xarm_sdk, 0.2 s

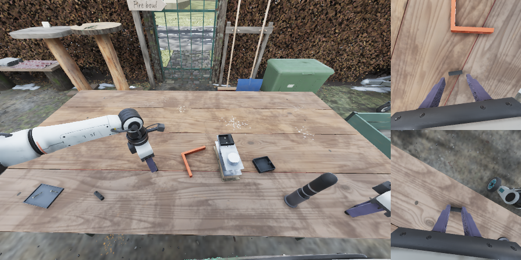R 245 -610 26, 0 0 -100, -29 96 0, 34. L 470 183 52, 0 0 -100, -87 -49 0, 66. Base. Head -3 46. Camera 150 -4 589, 69 -4 -72, -5 -100 0
right.set_servo_cartesian([245.2, -609.6, 26.1, -180.0, 0.2, -163.3])
right.set_gripper_position(225)
left.set_servo_cartesian([470.2, 183.1, 51.7, -180.0, 0.1, -60.9])
left.set_gripper_position(442)
base.move(0.0, 0.0, 0.0)
head.move(-2.9, 46.1)

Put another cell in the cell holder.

right.set_servo_cartesian([238.4, -611.8, 24.5, -179.9, 0.1, -163.3])
right.set_gripper_position(226)
left.set_servo_cartesian([470.4, 182.9, 51.8, -180.0, 0.1, -60.9])
head.move(-2.8, 46.1)
